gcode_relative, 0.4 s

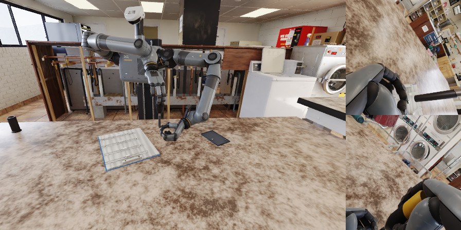R 481 289 1026, 2 4 -100, 83 56 4, 27, tips 17 27 123, 26 71 125, 6 70 124, -14 42 56. L 481 289 859, 32 -95 -2, -84 -29 46, 0, tips 17 -39 107, 24 -51 109, 6 -44 70, -13 -40 63. Base. Camera 1150 526 1245, -90 -23 -38, -26 97 2

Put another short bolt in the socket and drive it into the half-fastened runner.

T1 G91 G1 X0.0 Y0.0 Z0.0 A0.0 B0.0 C0.0 S11.3
T1 M100 (middle) 0.0 0.0 1.0
